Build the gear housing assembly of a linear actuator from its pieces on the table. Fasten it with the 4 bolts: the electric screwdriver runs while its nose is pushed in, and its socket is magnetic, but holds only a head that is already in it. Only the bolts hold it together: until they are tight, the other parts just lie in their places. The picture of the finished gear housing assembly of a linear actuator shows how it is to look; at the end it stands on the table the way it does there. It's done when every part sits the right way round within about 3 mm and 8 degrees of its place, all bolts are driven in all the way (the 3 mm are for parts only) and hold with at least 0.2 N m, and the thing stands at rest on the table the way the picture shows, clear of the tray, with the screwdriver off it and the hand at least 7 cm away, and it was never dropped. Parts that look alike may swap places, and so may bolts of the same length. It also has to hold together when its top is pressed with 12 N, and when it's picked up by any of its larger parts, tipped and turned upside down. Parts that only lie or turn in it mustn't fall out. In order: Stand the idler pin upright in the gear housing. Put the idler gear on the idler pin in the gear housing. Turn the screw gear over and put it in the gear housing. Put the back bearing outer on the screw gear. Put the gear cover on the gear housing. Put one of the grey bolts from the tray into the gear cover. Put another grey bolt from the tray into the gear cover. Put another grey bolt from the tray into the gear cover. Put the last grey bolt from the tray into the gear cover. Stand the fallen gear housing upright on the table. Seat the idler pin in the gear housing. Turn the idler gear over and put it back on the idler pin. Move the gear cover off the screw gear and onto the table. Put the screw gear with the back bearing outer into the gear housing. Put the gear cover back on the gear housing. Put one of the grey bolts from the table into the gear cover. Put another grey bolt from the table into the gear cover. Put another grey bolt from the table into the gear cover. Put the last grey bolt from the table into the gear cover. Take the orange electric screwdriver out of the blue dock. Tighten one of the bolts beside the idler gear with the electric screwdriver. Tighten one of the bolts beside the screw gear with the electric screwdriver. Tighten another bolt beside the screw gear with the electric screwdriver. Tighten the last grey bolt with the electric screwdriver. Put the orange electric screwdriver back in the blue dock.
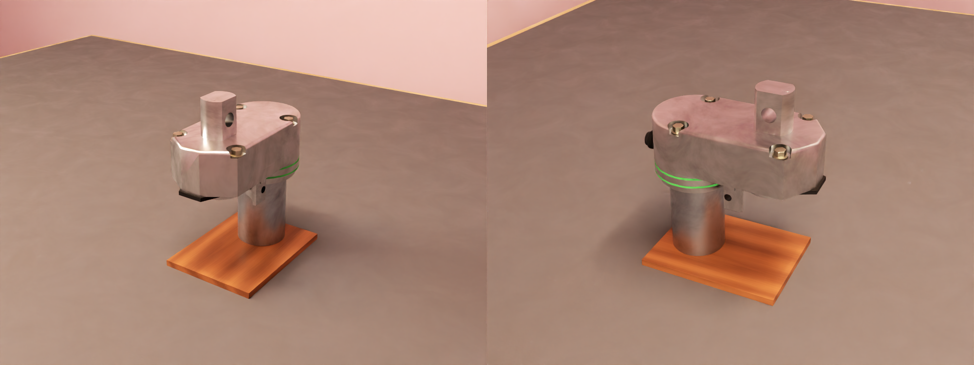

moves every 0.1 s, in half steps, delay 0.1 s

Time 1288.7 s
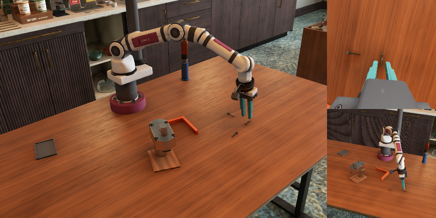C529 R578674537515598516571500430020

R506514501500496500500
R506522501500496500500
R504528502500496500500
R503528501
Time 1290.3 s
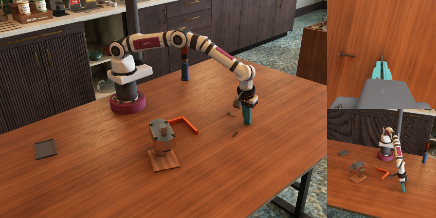C529 R580682538514598516573500432004

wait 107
R500498500
R501490502
R501478502
R496470498497500499500
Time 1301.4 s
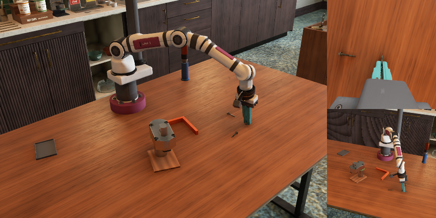C529 R580682538514598516573500432004

R489468490494500499500
R475470475486500500500
R458472460476500499500
R442470445466500502500
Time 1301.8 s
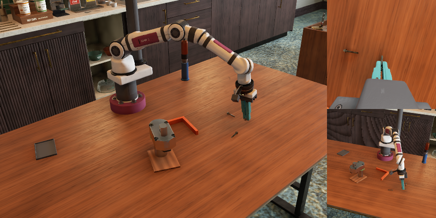C529 R577675536516598511573496432004

R431466435458500505500
R426464431456500509500
R425462429455500512500
R424462427456500516500
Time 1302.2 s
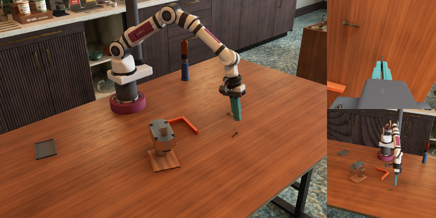C529 R564669523514598485574479435004

R423460426456500520500
R421462427457502522500
R419462428458504524500
R420462430460504527500
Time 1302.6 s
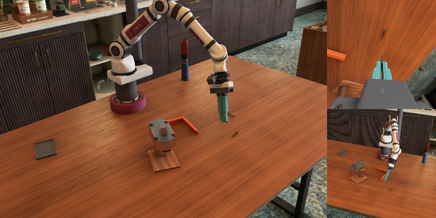C529 R548661509503590457577470443004

R421460431463506531500
R423458433464508532500
R423456433466508536500
R424458435467508537500
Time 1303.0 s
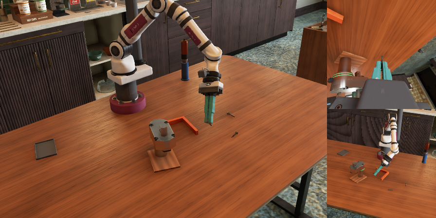C529 R534654497488577438581471448004

R425458436470510538500
R422460440473512540500
R424462444476512541500
R433466450478512537500
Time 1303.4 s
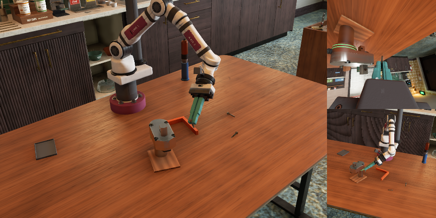C529 R516645482463554424584484448004

R446470459483512529500
R460480471488508522500
R471490480492506517500
R484502489495504510500
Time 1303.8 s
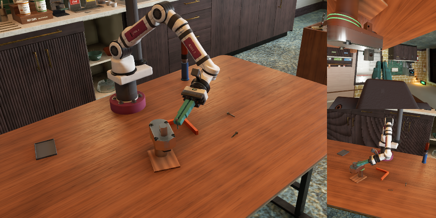C529 R505640474449538423582495443004

R491516494497502507500
R496522498
R497520499
R500512500
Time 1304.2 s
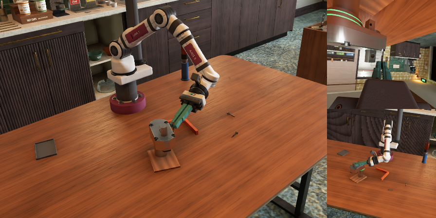C529 R502642472445531423581499442004

hold
hold
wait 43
R502502499
R502504499
